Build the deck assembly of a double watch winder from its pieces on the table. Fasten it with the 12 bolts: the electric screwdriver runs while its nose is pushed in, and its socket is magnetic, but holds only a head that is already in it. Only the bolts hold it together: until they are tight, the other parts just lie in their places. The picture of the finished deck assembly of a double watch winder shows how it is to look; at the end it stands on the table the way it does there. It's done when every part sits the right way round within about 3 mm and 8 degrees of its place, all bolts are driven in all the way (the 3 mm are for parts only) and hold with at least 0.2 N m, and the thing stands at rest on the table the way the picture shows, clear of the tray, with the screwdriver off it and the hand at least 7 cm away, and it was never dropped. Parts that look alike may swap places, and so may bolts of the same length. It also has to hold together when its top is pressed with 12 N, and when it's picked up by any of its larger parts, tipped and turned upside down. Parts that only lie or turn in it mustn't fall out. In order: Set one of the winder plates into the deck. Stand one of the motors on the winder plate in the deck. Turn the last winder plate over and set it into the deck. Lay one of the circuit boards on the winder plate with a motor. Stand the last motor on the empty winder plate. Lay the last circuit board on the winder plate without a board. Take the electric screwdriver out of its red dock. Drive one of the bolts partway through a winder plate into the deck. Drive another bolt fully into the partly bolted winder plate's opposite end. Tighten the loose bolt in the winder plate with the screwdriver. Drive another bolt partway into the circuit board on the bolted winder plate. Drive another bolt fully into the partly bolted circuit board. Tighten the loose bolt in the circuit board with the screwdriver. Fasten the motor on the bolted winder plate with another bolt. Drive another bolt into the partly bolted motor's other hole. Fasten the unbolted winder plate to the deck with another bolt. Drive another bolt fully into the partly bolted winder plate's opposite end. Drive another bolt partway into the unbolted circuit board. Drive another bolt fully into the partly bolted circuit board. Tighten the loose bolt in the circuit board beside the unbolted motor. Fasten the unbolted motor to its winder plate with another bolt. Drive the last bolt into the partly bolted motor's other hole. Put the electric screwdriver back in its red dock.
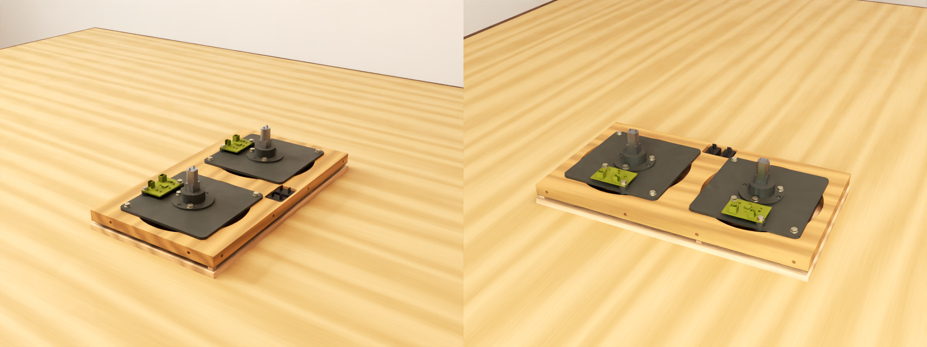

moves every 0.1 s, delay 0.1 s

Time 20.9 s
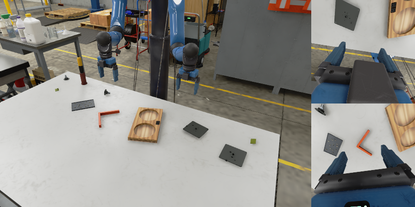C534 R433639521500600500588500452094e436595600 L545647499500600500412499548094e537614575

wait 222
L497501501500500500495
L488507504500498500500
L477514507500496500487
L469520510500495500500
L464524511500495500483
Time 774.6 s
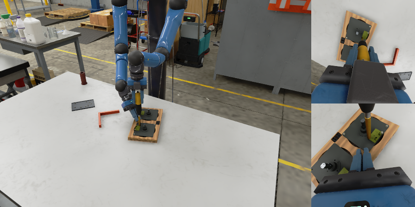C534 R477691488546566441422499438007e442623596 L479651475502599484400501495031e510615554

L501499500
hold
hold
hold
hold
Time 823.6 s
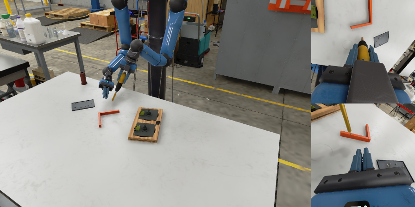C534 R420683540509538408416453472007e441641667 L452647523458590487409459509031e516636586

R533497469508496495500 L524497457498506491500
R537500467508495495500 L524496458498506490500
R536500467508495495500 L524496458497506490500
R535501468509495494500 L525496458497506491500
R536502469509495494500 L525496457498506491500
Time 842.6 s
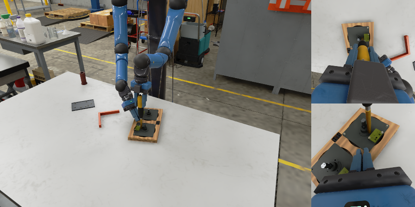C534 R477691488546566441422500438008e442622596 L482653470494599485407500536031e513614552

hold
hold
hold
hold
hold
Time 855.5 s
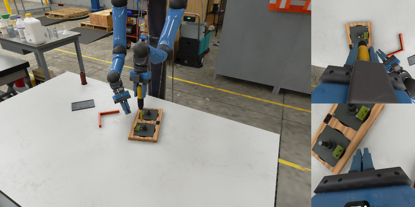C534 R456688502535585460418507443007e435630606 L482639470494599485407500536031e512610549

R457504529517506507500
R458504529517506508500
R459503529517507508500
R458502529518508507500
R457502529518509508500
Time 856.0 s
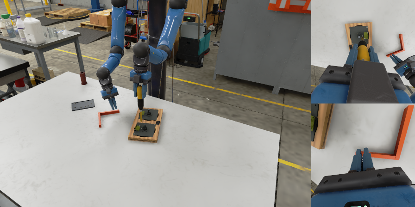C534 R433689518519597485411511456007e430629606 L482639470494599485407500536031e512610549

R458502528518509508500
R458502529518510508500
R458501530518511508500
R458501529518511508500
R458500528517511508500
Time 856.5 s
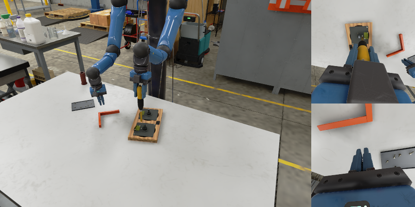C534 R412691532506599513404510475007e425627603 L482639470494599486407500536031e512610549

R460500527517512508500
R467501522515510507500
R478504514510506505500
R488505508505503503500
hold
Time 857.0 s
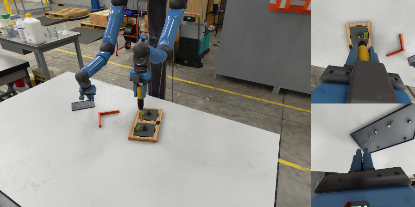C534 R392692545499592540400501496007e417619595 L482639470494599486407500536031e512610549

R499500501500501501500
L500498501
hold
hold
hold
hold
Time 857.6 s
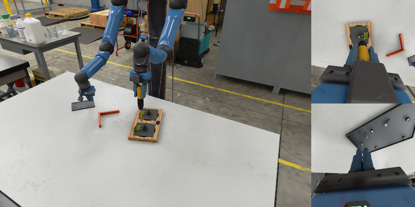C534 R391693545499591541400500497007e417619595 L482639470494599486407500536031e512610549

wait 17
R500501501
R500503502
R500505503
R500506503
R500505503500499500500
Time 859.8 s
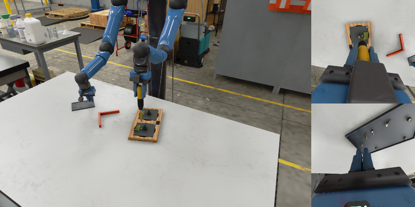C534 R391694546499591541400500497007e417620595 L482639470494599486407500536031e512610549

R500504502
R500504501
R500503500
R500502500
R500501500
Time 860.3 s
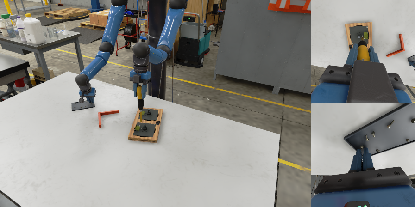C534 R391697547498591541400500496007e417619595 L482639470494599486407500536031e512610549

R500501501
hold
R500500501500500500493
hold
hold
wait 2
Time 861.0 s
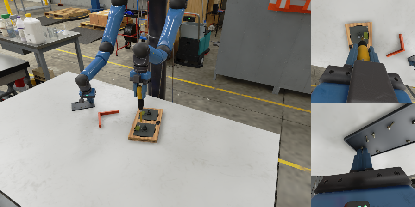C534 R391697547498591541400500496002e417619595 L482639470494599486407500536031e512610549

hold
hold
hold
hold
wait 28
R501497500500500499500 L498499504500500501500
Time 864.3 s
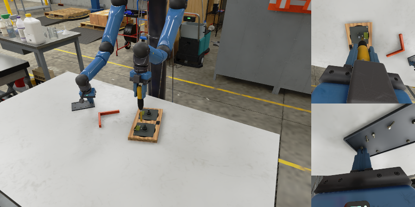C534 R391697547498591541400500496002e417619595 L482639470494599486407500536031e512610549

R502488500499497497500 L491499515500498503500
R505483499497492493500 L483499527501496504500
R511490498494484485500 L477499536501494505500
R516497497491477479500 L474499541501494507500
R519500495489474478500 L475500543500494508500
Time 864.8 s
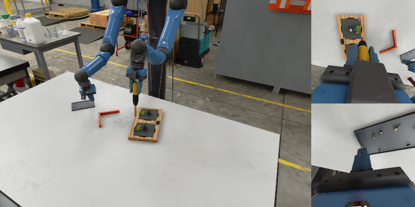C534 R396692545509594533406519473002e417623600 L472639485487598486405491529031e510618558

R520501494487474478500 L477501542500494508500
R519501493486475479500 L477501541500494508500
R518500493484475480500 L476501542500494508500
R519500494483474482500 L474500542502494507500
R519500494481474483500 L472499541504494506500
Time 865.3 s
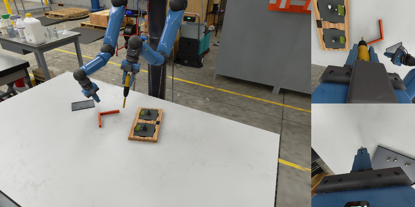C534 R406693542531593519439535429002e417626604 L460640506476595483404479518031e510627571

R517500494480475483500 L470499539504494506500
R516499494479476484500 L470500538504494505500
R516498494478478487500 L472499537503494506500
R516498495480481489500 L476501534502495506500
R512498497485486492500 L480507527501496505500
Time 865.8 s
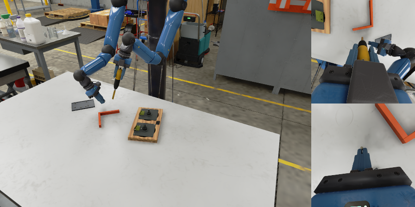C534 R415693539552586503486512402002e417629608 L444640527467593486405468505031e507632582

R508498498490491495500 L484512518501497503500
R504500500495496497500 L489513508
R501500500499499499500 L493512502500500501500
L496509500
L498506500
